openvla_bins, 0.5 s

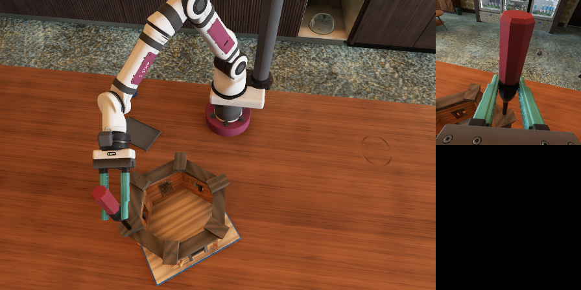R -221 148 648, 5 99 -13, -100 5 -2, 30. Camera 936, 0 -53 -85

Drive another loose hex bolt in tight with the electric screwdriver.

128 128 128 128 128 128 1
